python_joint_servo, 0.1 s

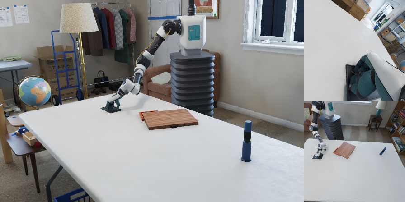R joints -9 40 67 -5 -57 96, 279 -657 -1, 1 -11 -99, 7 -99 11, 3, tips 18 34 106, 18 60 108, 7 43 74, -10 41 66, -21 39 59. Torso joints 420. Base. Camera 2347 -584 692, -95 10 -29, 12 99 -4
arm.servo_j([-0.155, 0.691, 1.164, -0.090, -0.996, 1.667])
arm.gripper.move(0.003)
arm.move_thumb(0.018, 0.034, 0.106)
arm.move_index(0.018, 0.060, 0.108)
arm.move_middle(0.007, 0.043, 0.074)
arm.move_ring(-0.010, 0.041, 0.066)
arm.move_little(-0.021, 0.039, 0.059)
torso.move(0.420)
base.move(0.000, 0.000, 0.000)

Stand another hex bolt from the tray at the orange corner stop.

arm.servo_j([-0.153, 0.689, 1.160, -0.093, -0.993, 1.668])
arm.gripper.move(0.000)
arm.move_thumb(0.018, 0.038, 0.104)
arm.move_index(0.019, 0.055, 0.106)
arm.move_middle(0.007, 0.043, 0.071)
arm.move_ring(-0.010, 0.041, 0.063)
arm.move_little(-0.021, 0.039, 0.057)
